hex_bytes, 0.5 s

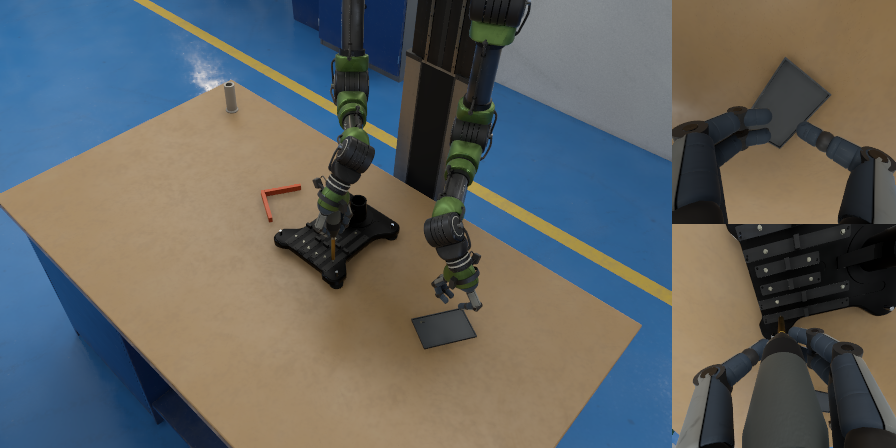R 12 1158 1126, 2 100 5, 77 -4 64, 19, tips 0 -22 144, 12 13 146, -12 14 147. L 325 1245 946, 0 100 0, 72 0 -69, 24, tips 0 21 130, 12 -20 131, -12 -20 131. Base. Camera 1330, 1 71 70, 100 -2 0

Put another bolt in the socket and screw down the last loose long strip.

8017FA845800800800F7D8008008008008008008008008007FC7FF7FF800800800CFD800800800800800800800800800800800800
